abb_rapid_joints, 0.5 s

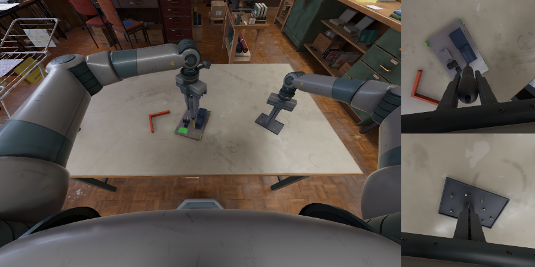R joints 80 50 -103 75 -81 76 53, 618 -414 17, -18 10 -98, -51 -86 0, 2. L joints 84 20 -86 99 -95 93 37, 583 34 168, 0 0 -100, -66 -75 0, 34. Torso joints 697. Base. Head -1 56. Camera 126 -2 649, 55 0 -84, -1 -100 0
T_ROB_R: MoveAbsJ [80.4,49.9,-102.9,74.9,-80.9,76.0,53.2], vmax, fine, tool0;
T_ROB_R: g_MoveTo 2.3;
T_ROB_L: MoveAbsJ [84.5,20.2,-86.2,99.3,-95.1,93.1,37.4], vmax, fine, tool0;
T_ROB_L: g_MoveTo 34.3;
Set_torso [697.2];
Set_base [0.0,0.0,0.0];
Set_head [-0.5,56.5];

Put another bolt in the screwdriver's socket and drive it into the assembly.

T_ROB_R: MoveAbsJ [80.0,49.7,-103.0,74.4,-80.8,75.7,53.0], vmax, fine, tool0;
T_ROB_R: g_MoveTo 5.3;
T_ROB_L: MoveAbsJ [81.4,20.0,-83.0,99.3,-97.7,95.5,36.8], vmax, fine, tool0;
T_ROB_L: g_MoveTo 24.4;
Set_torso [700.0];
Set_base [0.1,0.1,0.0];
Set_head [-0.7,56.5];
